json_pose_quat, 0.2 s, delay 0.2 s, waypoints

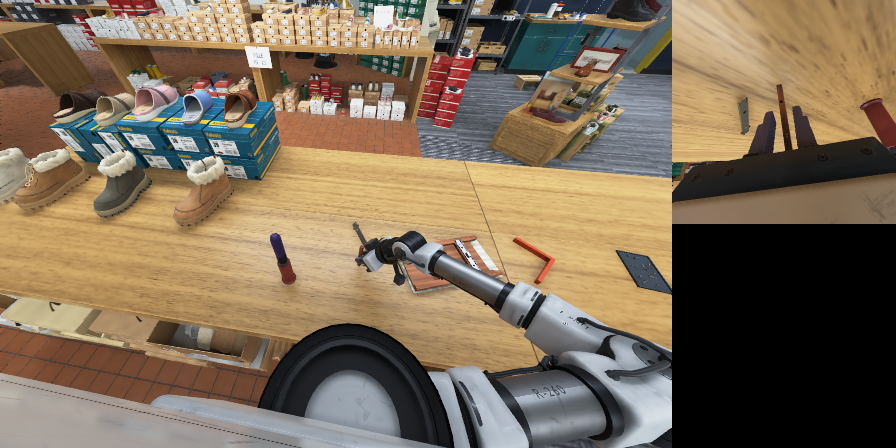R 647 -13 62, 32 46 -83, -82 57 1, 25. Base. Head 9 50. Camera 246 12 698, 64 10 -77, 16 -99 0
{"arm": {"position": [0.647, -0.013, 0.062], "rotation": [0.260, -0.440, 0.848, 0.139], "gripper": 0.025}, "base": [0.000, 0.000, 0.000], "head": [0.156, 0.871]}

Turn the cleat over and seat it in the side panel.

{"arm": {"position": [0.651, -0.008, 0.063], "rotation": [0.077, -0.462, 0.883, 0.043]}, "base": [0.000, -0.001, 0.000]}
